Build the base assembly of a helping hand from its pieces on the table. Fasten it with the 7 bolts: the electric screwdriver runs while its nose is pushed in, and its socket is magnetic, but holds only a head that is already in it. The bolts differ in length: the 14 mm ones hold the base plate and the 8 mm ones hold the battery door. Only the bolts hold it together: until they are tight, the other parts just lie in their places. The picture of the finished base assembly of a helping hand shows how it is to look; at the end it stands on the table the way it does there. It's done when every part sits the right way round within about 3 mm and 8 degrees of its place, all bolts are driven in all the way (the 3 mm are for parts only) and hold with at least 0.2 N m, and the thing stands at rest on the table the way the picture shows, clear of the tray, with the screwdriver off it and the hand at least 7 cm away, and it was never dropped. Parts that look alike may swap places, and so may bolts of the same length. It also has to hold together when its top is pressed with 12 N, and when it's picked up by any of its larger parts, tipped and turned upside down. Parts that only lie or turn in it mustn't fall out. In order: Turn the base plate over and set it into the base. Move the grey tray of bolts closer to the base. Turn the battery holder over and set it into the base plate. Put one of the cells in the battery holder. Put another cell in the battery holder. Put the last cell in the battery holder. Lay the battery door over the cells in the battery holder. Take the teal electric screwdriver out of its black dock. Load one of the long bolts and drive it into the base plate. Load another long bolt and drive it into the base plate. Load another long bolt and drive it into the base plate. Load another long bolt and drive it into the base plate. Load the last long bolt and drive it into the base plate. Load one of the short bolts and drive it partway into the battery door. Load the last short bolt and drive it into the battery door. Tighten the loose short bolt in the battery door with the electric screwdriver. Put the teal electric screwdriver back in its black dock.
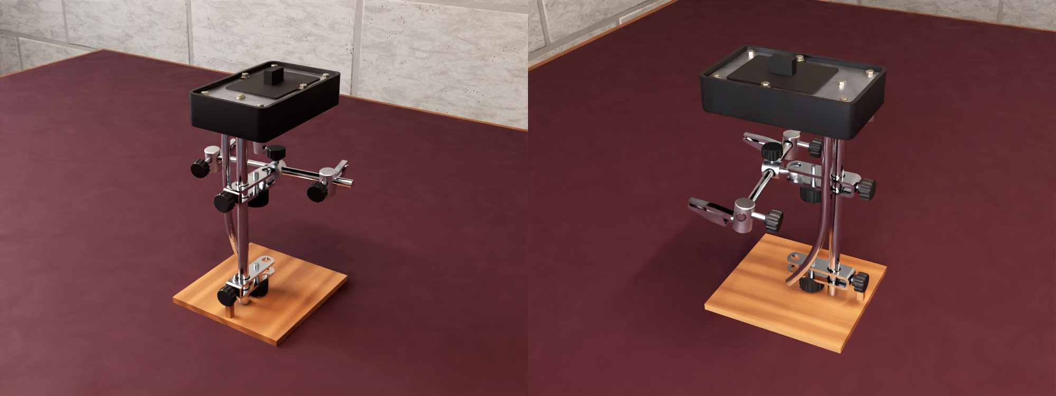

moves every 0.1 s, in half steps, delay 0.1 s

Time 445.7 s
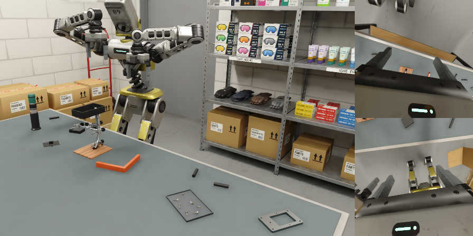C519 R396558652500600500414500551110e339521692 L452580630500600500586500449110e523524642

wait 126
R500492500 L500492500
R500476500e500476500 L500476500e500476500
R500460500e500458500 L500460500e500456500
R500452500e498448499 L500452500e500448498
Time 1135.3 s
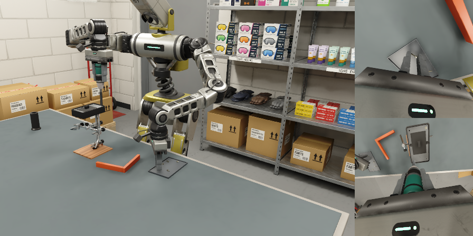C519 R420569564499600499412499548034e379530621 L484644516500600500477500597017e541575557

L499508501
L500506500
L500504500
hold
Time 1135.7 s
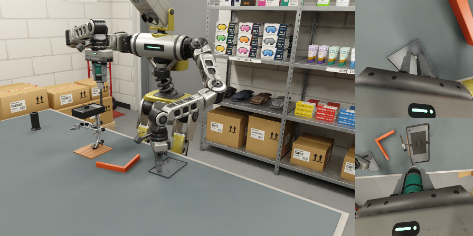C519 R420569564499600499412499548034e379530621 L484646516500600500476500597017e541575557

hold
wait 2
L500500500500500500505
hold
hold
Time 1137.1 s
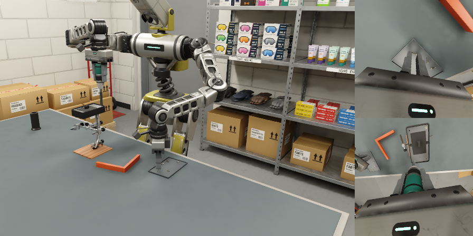C519 R420569564499600499412499548034e379530621 L484643515500600500502500600012e541574557

L500498497500564500500
L500498497500564500500
L501498499500564500500
L500498500500564500503
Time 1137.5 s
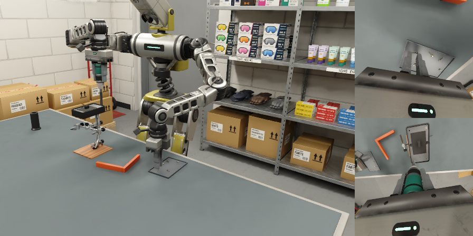C519 R420569564499600499412499548034e379530621 L484642515500600500547500589012e541572556

L500498497500564500500
L498498496500564500500
L499498499500564500497
L499498499500564500500
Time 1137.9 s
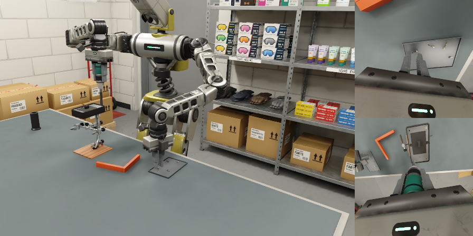C519 R420569564499600499412499548034e379530621 L484642514500600500582500558015e541570555

L499496499500564500500
L500496497500564500500
L500498497500558500500
L499500499500550500500
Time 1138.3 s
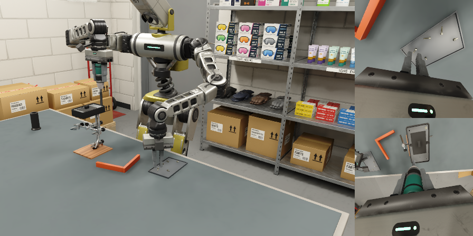C519 R420569564499600499412499548034e379530621 L484641514500600500599500514012e541569554

L497498500500536500503
L500498500500522500500
L501498499500510500497
L501500499500504500500
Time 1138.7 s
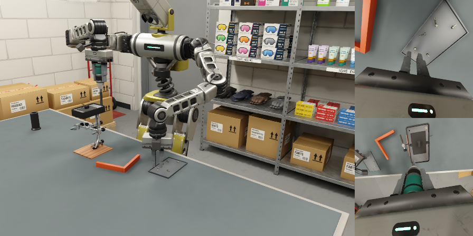C519 R420569564499600499412499548034e379530621 L484641514500600500600500491015e541568554

L500500500500500500497
hold
hold
hold
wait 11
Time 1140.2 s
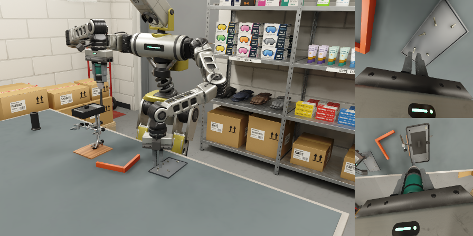C519 R420569564499600499412499548034e379530621 L484641514500600500600500490010e541568554

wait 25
L500504500
L500506500
L499510501
L499510501
L500510500
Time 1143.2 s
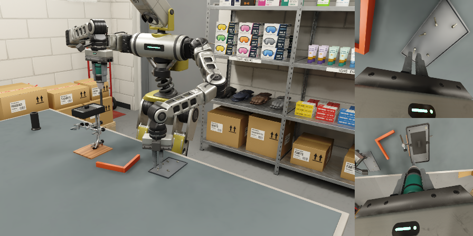C519 R420569564499600499412499548034e379530621 L484642514500600500600500491010e540569554

L500510500500498500500
L500510500
L500510500
L500508500
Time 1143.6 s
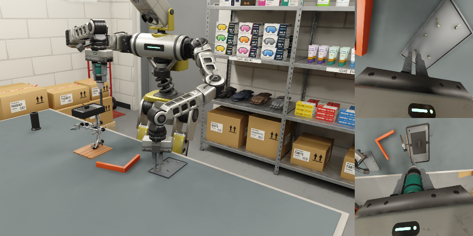C519 R420569564499600499412499548034e379530621 L483645514500600500600500491010e539570554

L500508500
L500510500
L499510501
L500500500
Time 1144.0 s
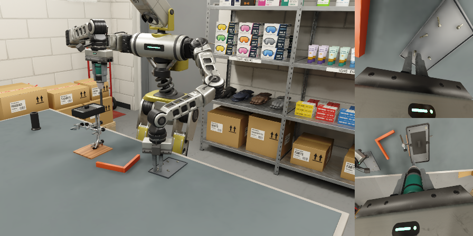C519 R420569564499600499412499548034e379530621 L484646513500600500600500491010e539570555

hold
hold
L500500500
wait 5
L500500500500500500490
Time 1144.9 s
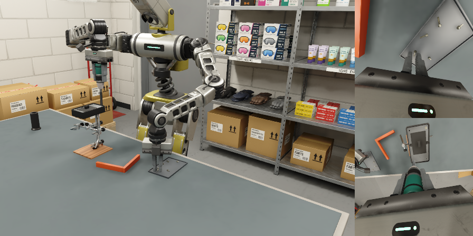C519 R420569564499600499412499548034e379530621 L483646514500600500600500491010e539570555

hold
hold
hold
hold
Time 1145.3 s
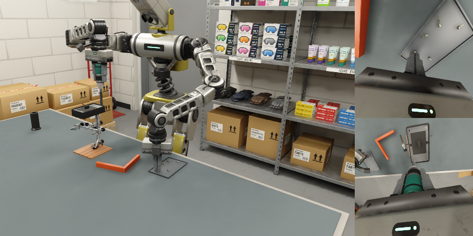C519 R420569564499600499412499548034e379530621 L483646513500600500600500491002e539570555

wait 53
R500496500 L499496501
R500492500e500488503 L499492501
R500486500 L497484509503496506500
R503482500e503476503 L493478519506488514500
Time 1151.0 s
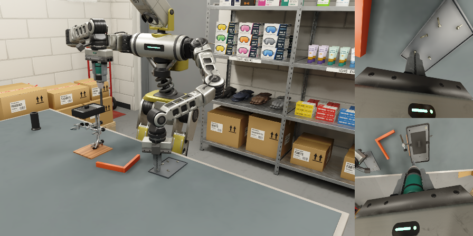C519 R420568564499600499412499548034e379529621 L483645514500600500600500492002e539570554

R511482500 L486472531512476522500
R523484500 L478468546520468531500
R542494499 L474468559528462538500
R564502497 L470468563532458542500
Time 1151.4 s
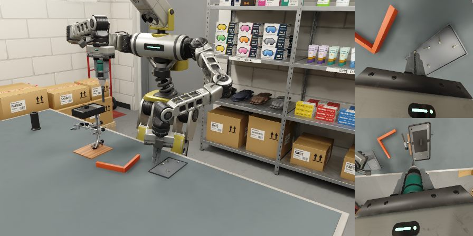C519 R423565564499600499412499548034e381525621 L480639522481598509598518511002e547569556

R575510497 L470466563536456540500
R578514497 L470464563540458539500
R579518498 L472464564545462537500
R581518497 L472464564547464537500
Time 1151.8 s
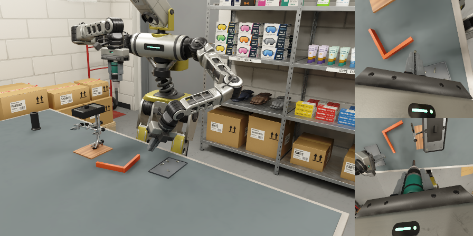C519 R439567563499600499412499548034e388525615 L473632535449583523580536548002e559571562

R581518497 L473462563550466534500
R578516497 L473460563552470533500
R568520499 L474460561554474533500
R554524499 L474460561557476533500
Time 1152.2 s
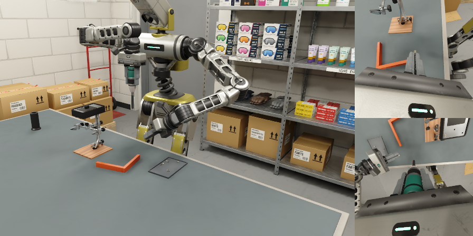C519 R456571563499600500412499548034e399526608 L467623549424556534556530577002e566574568

R534526499 L479462557556480529500
R516526501 L481464551550486526500
R507520501 L485472538539492520500
R503514500 L489482526526494514500
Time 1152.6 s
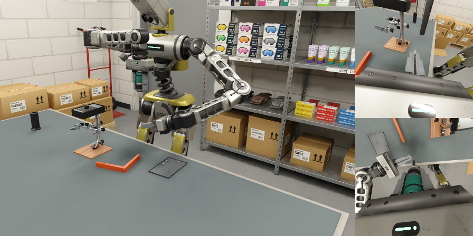C519 R462577563499600499412499548034e405529605 L463616560411525539541507591002e570580575

R500506500 L495492514513498507500
hold
hold
R500498500 L500500500500500500500
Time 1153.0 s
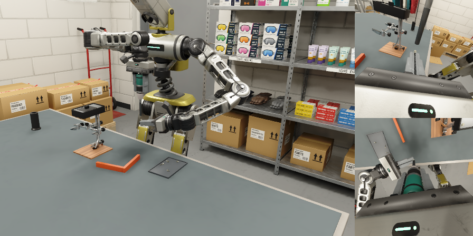C519 R462579563499600499412499548034e405530605 L462614563410518539540501592002e570582578

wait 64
R500494500
R499488501
R492480503
R478470509
R458464515
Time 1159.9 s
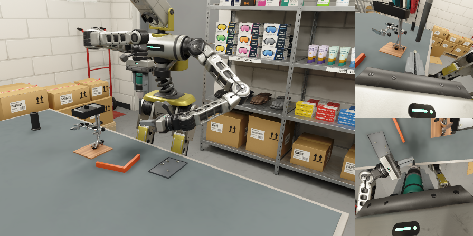C519 R462577563499600499412499548034e404529605 L462614563410518539540501592002e570582578

R440462522
R424464527
R416466530
R413468533
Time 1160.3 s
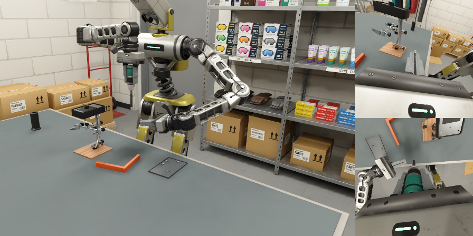C519 R450569567499600499412500548034e394526611 L462614563410518539540501592002e570582578

R410470533e435482554
R410470533e439468563
R412470532
R413468533e452486562
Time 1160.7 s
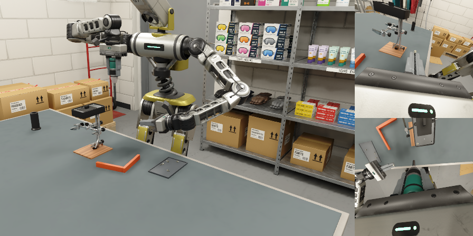C519 R431563574499600499412500548034e379522623 L462614563410518539540501592002e570582578

R413466530e457478565
R417468529e464472563
R428472525
R444480521
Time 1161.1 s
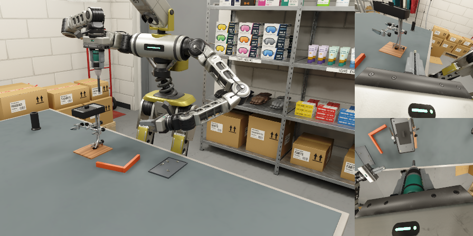C519 R412557580499600499412500548034e370518637 L462614563410518539540501592002e570582578

R462486514
R479490508
R492494503
hold
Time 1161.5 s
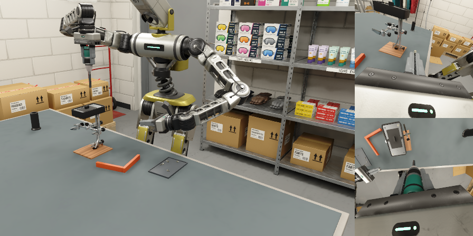C519 R403554584499600499412499548034e366518643 L462614563410518539540501592002e570582578

hold
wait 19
L500498500
L500494500
L503492500
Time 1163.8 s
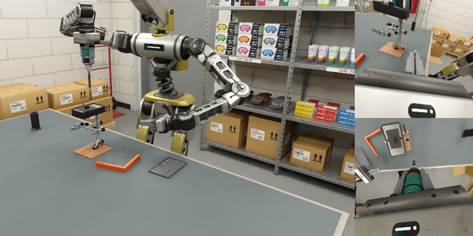C519 R403553584499600499412499548034e366518643 L462614563410518539540501592002e570582578

L508492497
L517498491501500496500
L522504485501498490500
L528514477502496480500
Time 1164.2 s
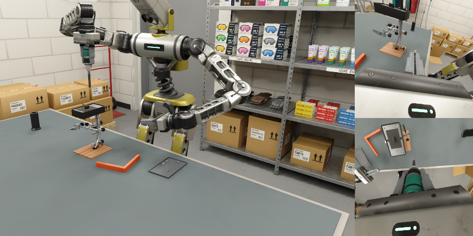C519 R403553584499600499412499548034e366518643 L464613562410519539540500592002e571581577

L532524470504494467500
L536530460505492455500
L537532455507488446500
L539534451506484442500
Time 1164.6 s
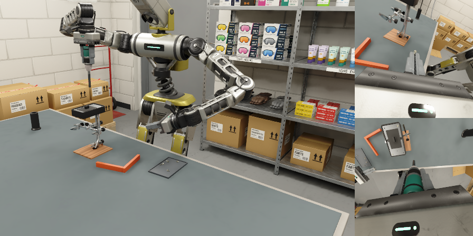C519 R403553584499600499412499548034e366518643 L470617556415538536535489593002e574574574

L540534453505482443500
L540532453502480443500
L540532450502476443500
L541532448499474443500
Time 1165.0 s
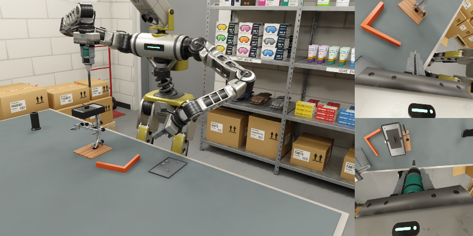C519 R403553584499600499412499548034e366518643 L479624545433569528515475596002e573566569

L541532451497472445500
L541530451493472446500
L543528450492470448500
L543526450489470451500
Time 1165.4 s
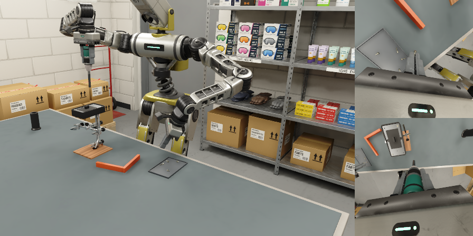C519 R403553584499600499412499548034e366518643 L488631535461591516485477596002e568564564

L540524453488470452500
L535524461488474461500
L526526470490480471500
L517528483493488482500
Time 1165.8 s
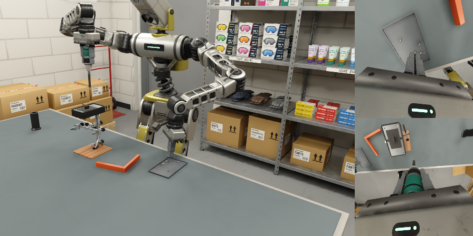C519 R403553584499600499412499548034e366518643 L496636525492600503460494591002e560564559

L507526493497494492500
L501520499
L500512500
L500506500
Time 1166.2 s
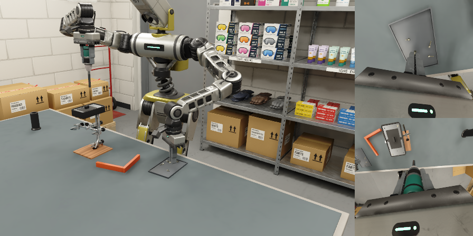C519 R403553584499600499412499548034e366518643 L498642522500600500454500589002e557566558

hold
hold
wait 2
L500502500
L500504500
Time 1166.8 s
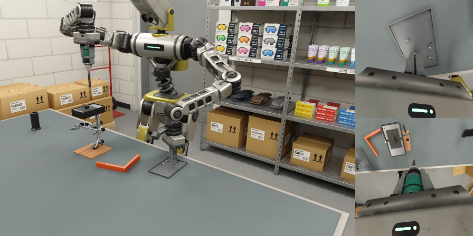C519 R403553584499600499412499548034e366518643 L498642522500600500454500589002e557566558

L501508501
L501510501
L501510501
L500510500
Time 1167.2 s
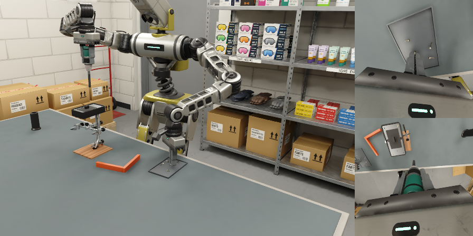C519 R403553584499600499412499548034e366518643 L498644522500600500454500589002e557567559

L500510500
L500510500
L500508500
hold
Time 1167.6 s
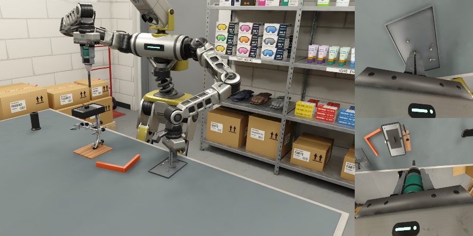C519 R403553584499600499412499548034e366518643 L498646522500600500454500589002e556568559

L500500500
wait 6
L500500500500500500514
L500500500500500500508
hold
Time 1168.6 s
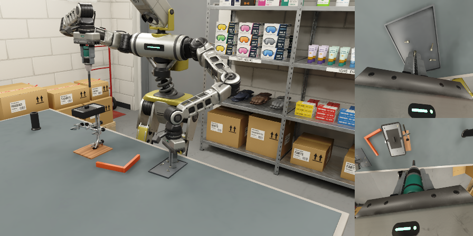C519 R403553584499600499412499548034e366518643 L498646522500600500454500589016e556568559

hold
L500498500
L500496500
L500492500
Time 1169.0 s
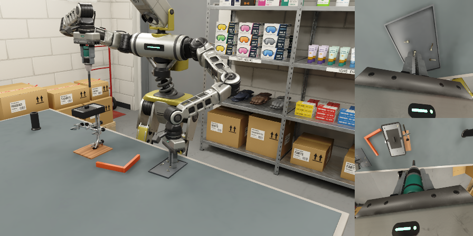C519 R403553584499600499412499548034e366518643 L498646522500600500454500589010e556568559

L500486500
L500484500
L500484500
L500486500
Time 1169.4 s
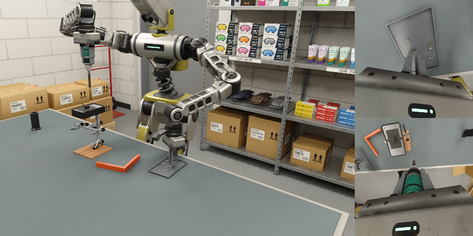C519 R403553584499600499412499548034e366518643 L498643522500600500454500589010e557567559

L500488500
hold
L500498500
hold
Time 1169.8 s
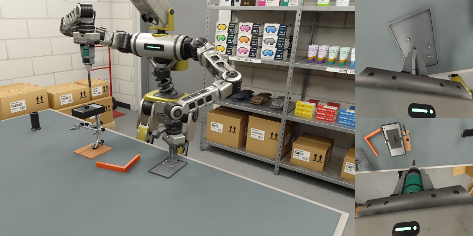C519 R403553584499600499412499548034e366518643 L498641522500600500454500589010e557566558

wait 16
L500498500
L500492500500502500500
L500486500500506500500
L500478500500514500500
L500474497500522500500
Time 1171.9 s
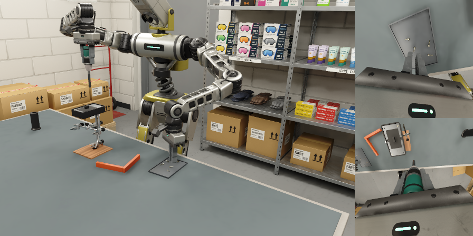C519 R403553584499600499412499548034e366518643 L498639522500600500457500590010e558565558

L500470494500534500500
L500470494500542500500
L500470494500548500500
L500472494500550500500
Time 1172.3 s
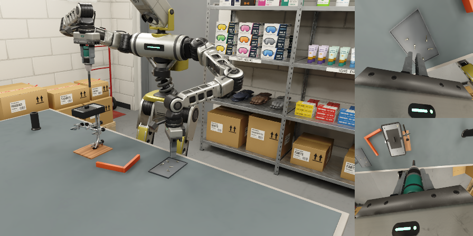C519 R403553584499600499412499548034e366518643 L498633521500600500482500598010e558563558

L500474494500552500500
L500474494500552500500
L501474496500552500500
L501474496500550500500
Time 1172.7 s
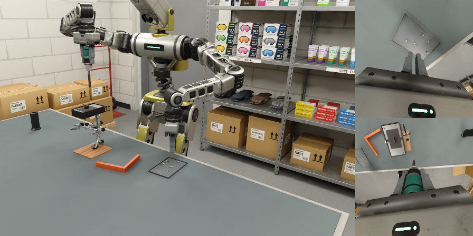C519 R403553584499600499412499548034e366518643 L498627520500600500520500598010e559560557

L500478497500544500500
L498482496500536500500
L500488497500524500500
L500494500500514500500
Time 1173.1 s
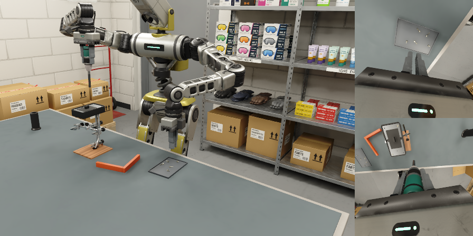C519 R403553584499600499412499548034e366518643 L498623519500600500549500587010e559558557

L500496500
hold
L500500500
hold
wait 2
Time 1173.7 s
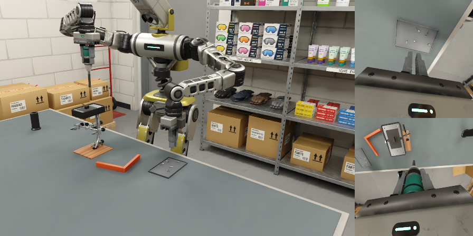C519 R403553584499600499412499548034e366518643 L498622519500600500552500585010e559557557

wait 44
L500502500500496500500
L500506500500488500500
L500512503500474500500
L499518504500460500500
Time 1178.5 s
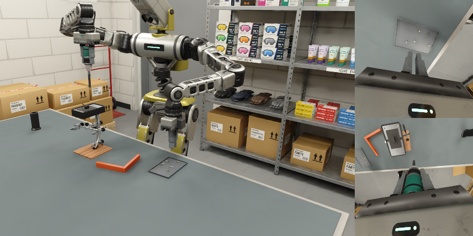C519 R403553584499600499412499548034e366518643 L498623519500600500547500588010e559558557

L500526506500444500500
L500530506500432500500
L502534507500428500500
L502534507500428500500
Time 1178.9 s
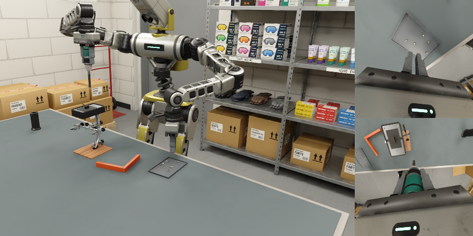C519 R403553584499600499412499548034e366518643 L498629520500600500505500600010e559560557

L502536507500432500500
L500534506500442500500
L500534506500458500500
L500530503500476500500
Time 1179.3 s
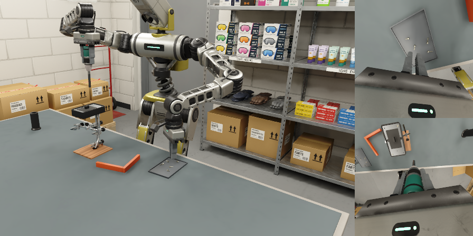C519 R403553584499600499412499548034e366518643 L498636522500600500460500592010e558564558

L500524500500488500500
L499516501
L499510501
hold
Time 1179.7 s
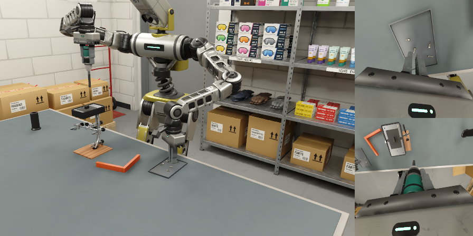C519 R403553584499600499412499548034e366518643 L498641522500600500453500588010e557567559

hold
hold
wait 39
L500504500
L503508500
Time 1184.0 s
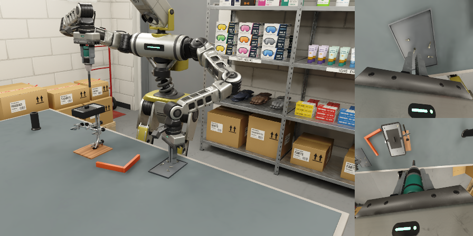C519 R403553584499600499412499548034e366518643 L498641522500600500453500588010e557567559

L503510500500502500500
L501508501
L499508501
L500508500
